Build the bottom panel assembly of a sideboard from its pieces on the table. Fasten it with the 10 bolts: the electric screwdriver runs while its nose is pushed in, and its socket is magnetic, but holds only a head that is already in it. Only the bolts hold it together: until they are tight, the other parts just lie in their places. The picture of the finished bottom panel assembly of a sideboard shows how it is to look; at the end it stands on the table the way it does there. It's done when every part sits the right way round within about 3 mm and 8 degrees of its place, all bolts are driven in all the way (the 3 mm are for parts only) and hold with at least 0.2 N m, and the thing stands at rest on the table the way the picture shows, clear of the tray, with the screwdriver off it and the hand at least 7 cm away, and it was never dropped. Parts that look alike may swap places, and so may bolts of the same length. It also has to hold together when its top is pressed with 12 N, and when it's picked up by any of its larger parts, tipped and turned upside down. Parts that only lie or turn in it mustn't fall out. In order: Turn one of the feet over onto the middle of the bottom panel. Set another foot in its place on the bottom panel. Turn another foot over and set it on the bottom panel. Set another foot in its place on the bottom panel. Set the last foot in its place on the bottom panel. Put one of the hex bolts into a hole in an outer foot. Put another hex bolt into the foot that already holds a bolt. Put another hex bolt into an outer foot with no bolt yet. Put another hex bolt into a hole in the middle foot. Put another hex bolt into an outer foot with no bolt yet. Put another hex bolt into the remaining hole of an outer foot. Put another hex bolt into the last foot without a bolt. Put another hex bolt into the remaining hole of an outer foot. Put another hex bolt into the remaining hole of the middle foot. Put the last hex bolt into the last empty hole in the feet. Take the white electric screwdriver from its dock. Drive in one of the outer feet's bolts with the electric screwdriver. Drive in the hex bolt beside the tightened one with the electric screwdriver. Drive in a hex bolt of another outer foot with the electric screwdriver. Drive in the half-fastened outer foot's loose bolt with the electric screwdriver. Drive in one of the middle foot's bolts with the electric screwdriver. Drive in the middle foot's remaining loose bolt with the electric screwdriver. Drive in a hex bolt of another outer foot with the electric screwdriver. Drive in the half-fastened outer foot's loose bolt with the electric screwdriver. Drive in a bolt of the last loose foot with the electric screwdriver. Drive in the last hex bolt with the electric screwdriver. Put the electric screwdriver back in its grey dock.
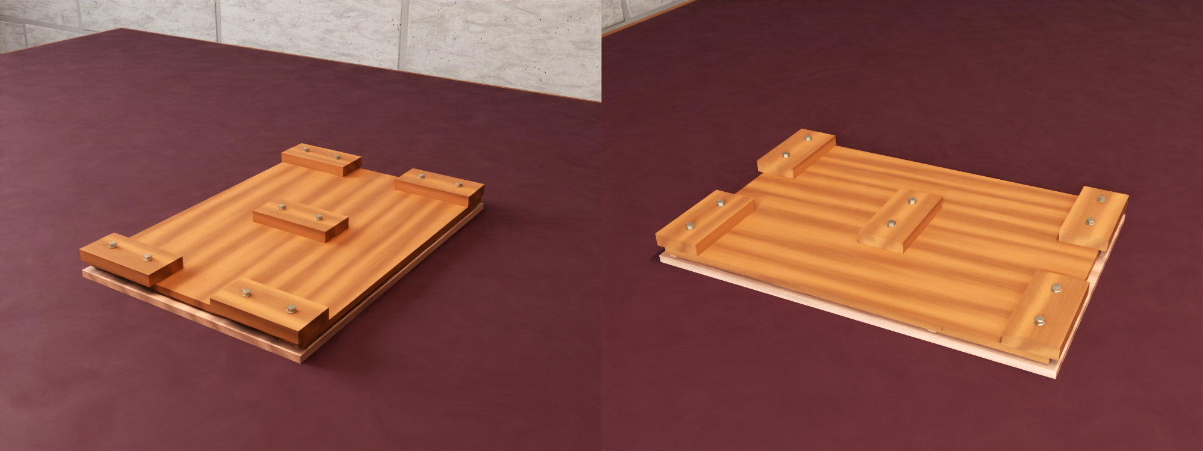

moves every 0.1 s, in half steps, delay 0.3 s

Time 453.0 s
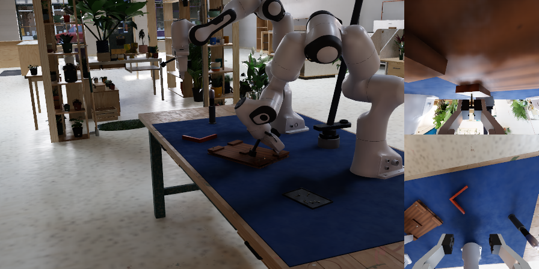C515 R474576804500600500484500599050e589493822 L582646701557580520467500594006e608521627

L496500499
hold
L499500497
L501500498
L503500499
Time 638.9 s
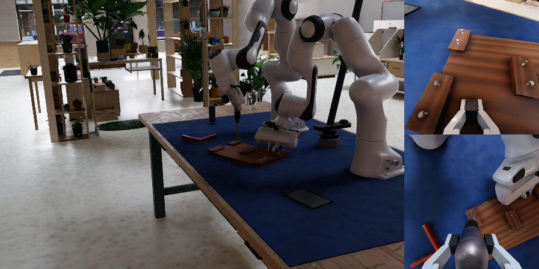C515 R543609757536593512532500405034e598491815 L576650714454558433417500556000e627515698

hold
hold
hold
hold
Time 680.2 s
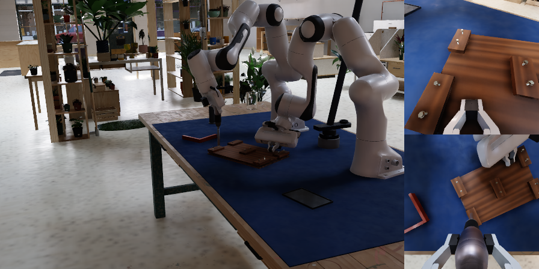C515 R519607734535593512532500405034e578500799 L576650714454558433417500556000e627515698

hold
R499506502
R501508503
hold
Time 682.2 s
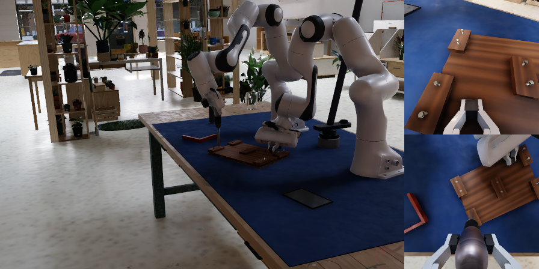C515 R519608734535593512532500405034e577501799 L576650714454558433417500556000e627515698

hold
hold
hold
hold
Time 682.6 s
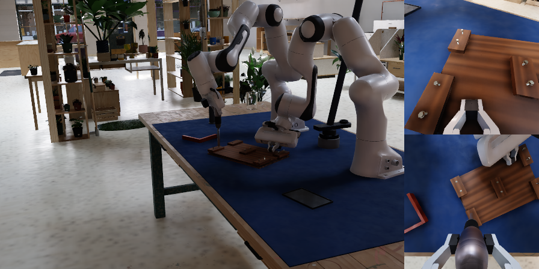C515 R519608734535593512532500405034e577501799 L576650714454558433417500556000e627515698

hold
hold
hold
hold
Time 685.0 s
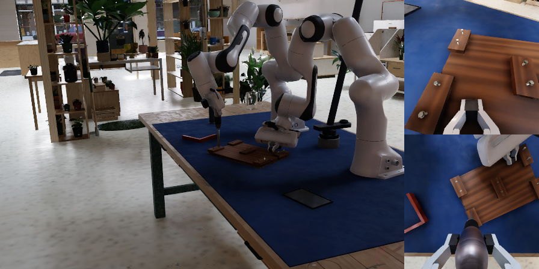C515 R519609734535593512532500405034e577501799 L576650714454558433417500556000e627515698

hold
hold
R500506500
hold
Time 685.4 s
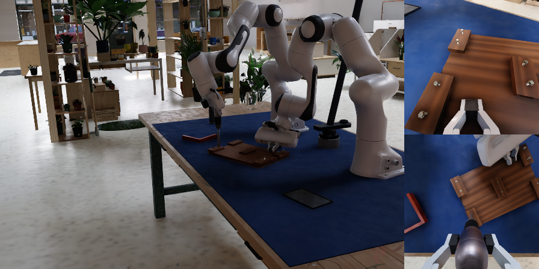C515 R519609734535593512532500405034e577501799 L576650714454558433417500556000e627515698

hold
R501506503
hold
hold
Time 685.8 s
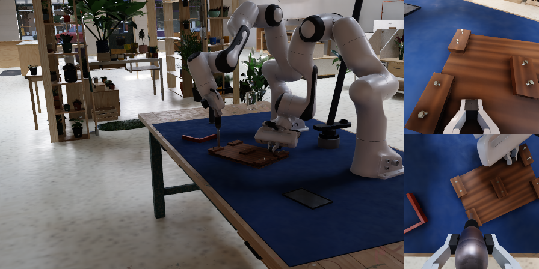C515 R519609734535593512532500405034e577501798 L576650714454558433417500556000e627515698

hold
hold
hold
R502506501
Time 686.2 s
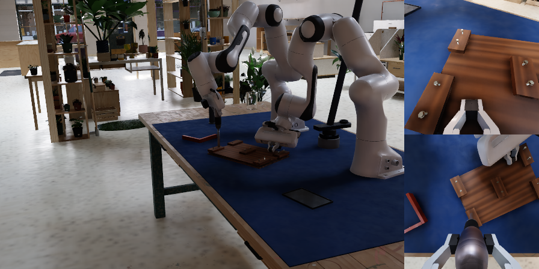C515 R519609734535593512532500405034e577501799 L576650714454558433417500556000e627515698

hold
hold
hold
hold
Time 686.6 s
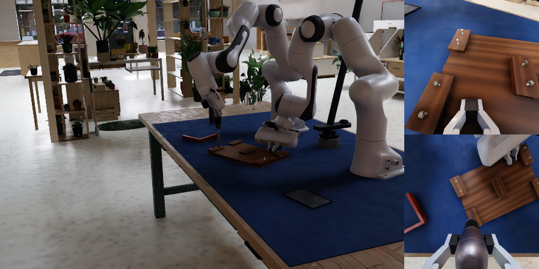C515 R519609734535593512532500405034e577501799 L576650714454558433417500556000e627515698

hold
R500506500
hold
hold
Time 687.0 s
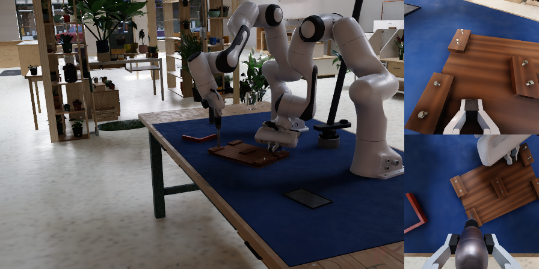C515 R519609734535593512532500405034e577501799 L576650714454558433417500556000e627515698

hold
hold
hold
hold
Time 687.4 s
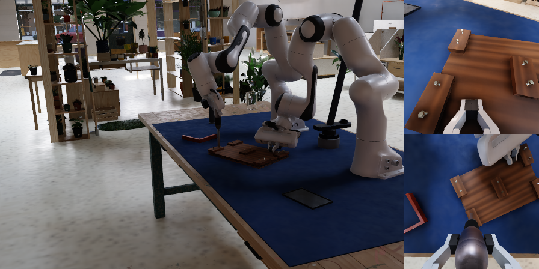C515 R519609734535593512533500406034e577501798 L576650714454558433417500556000e627515698

hold
R502506501
hold
hold
R500506500
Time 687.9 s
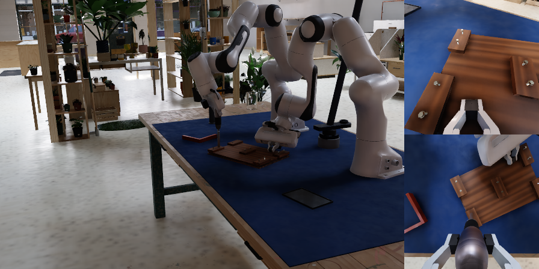C515 R519609734535593512532500405034e577501798 L576650714454558433417500556000e627515698

hold
hold
hold
R501508503
hold
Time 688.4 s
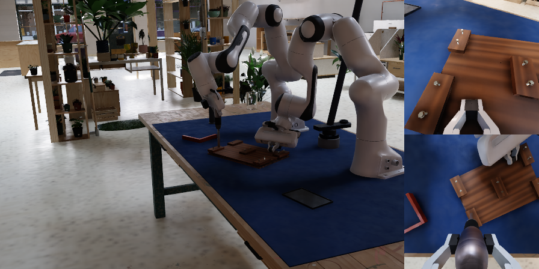C515 R519610734535593512532500405034e577501798 L576650714454558433417500556000e627515698

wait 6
R500508500
hold
hold
hold
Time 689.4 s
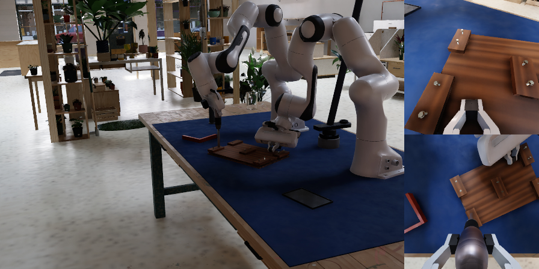C515 R519610734535593512532500405034e577501799 L576650714454558433417500556000e627515698

hold
hold
hold
hold
R502508501
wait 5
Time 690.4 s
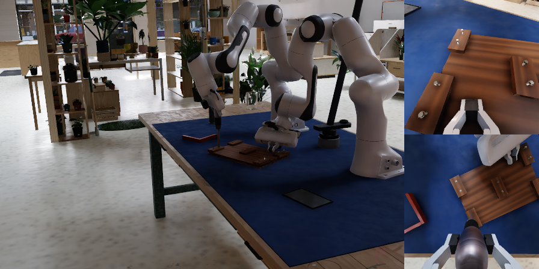C515 R519610734535593512532500405034e577501798 L576650714454558433417500556000e627515698

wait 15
R500506500
R500502500
R500498500
R502492501
R502488501
R500478500
R497470497
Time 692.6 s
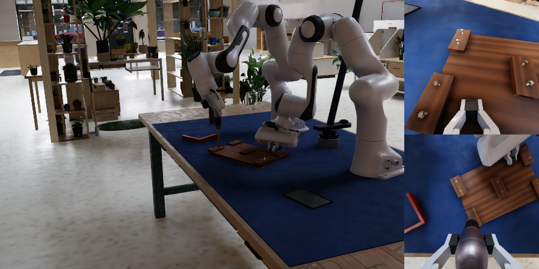C515 R519609734535593512532500405034e577501798 L576650714454558433417500556000e627515698

R488470490
R481472481
R476478478
R476484478
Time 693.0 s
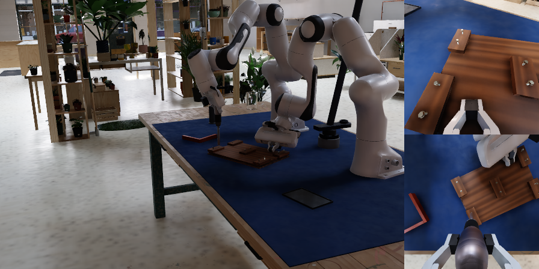C515 R519605734535593512532500405034e578500800 L576650714454558433417500556000e627515698

R479492481
R482496484
R488498490
hold
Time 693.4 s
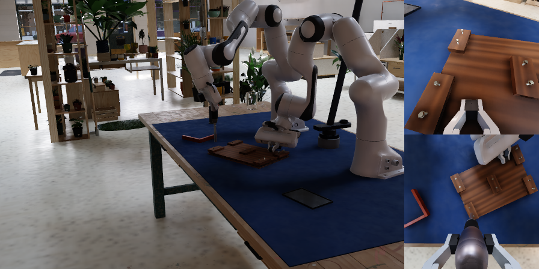C515 R515601730535593512532500405034e576502798 L576650714454558433417500556000e627515698

hold
hold
hold
hold
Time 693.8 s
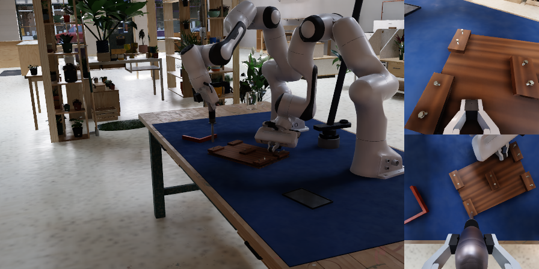C515 R512601728535593512532500405034e574503796 L576650714454558433417500556000e627515698

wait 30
R500500500
R500504500
R500510500
R501518498
R501522498
R500520500
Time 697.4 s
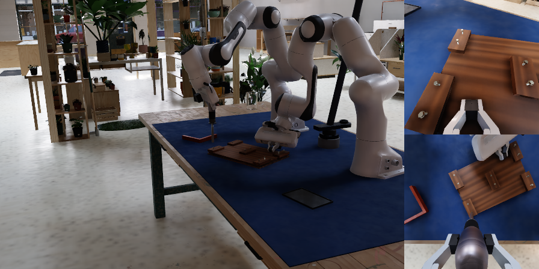C515 R512601728535593512532500405034e574503796 L576650714454558433417500556000e627515698

R500516500
R500510500
R500508500
R500504500
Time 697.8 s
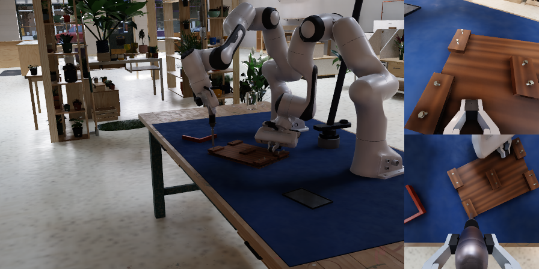C515 R512606727535593512532500405034e572504795 L576650714454558433417500556000e627515698

R500504500
R500506500
hold
R500506500
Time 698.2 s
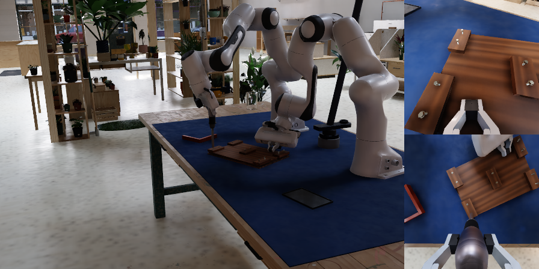C515 R512607727535593512532500405034e572505795 L576650714454558433417500556000e627515698

R500508500
hold
R499508502
R499508502
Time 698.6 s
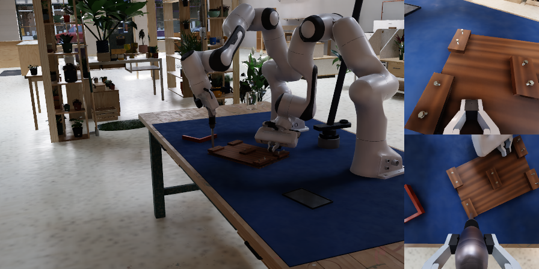C515 R512607727535593512532500405034e572505795 L576650714454558433417500556000e627515698

R499510502
R502510501
R502510501
R501510503
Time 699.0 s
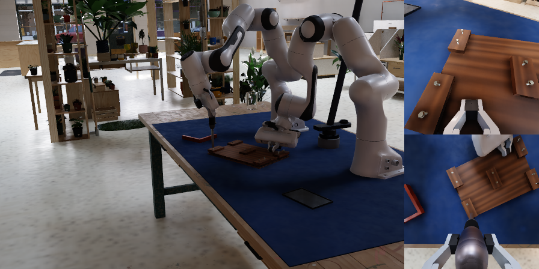C515 R512608727535593512532500405034e571505794 L576650714454558433417500556000e627515698

hold
hold
R500508500
hold
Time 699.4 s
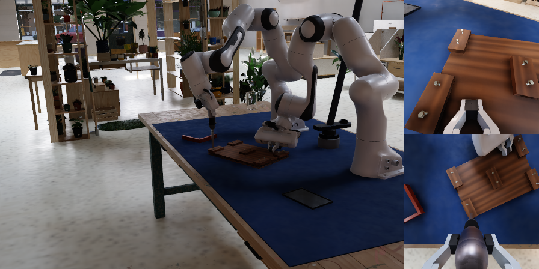C515 R512608727535593512532500405034e571505794 L576650714454558433417500556000e627515698

hold
hold
R501508503
hold
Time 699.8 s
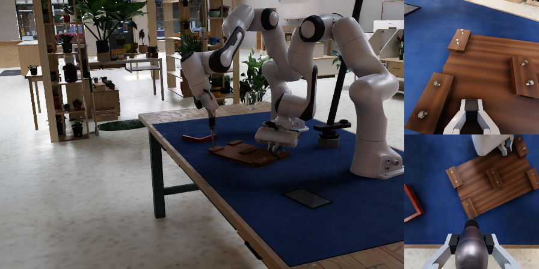C515 R512608727535593512532500405034e571505794 L576650714454558433417500556000e627515698

hold
hold
hold
hold
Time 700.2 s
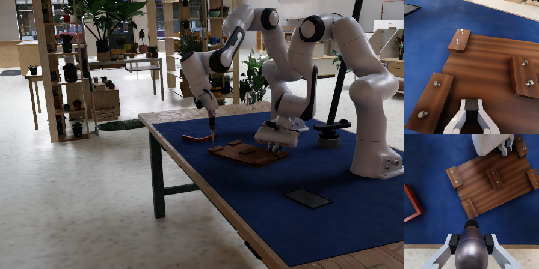C515 R512608727535593512532500405034e571505794 L576650714454558433417500556000e627515698

R502508501
hold
hold
R499508502
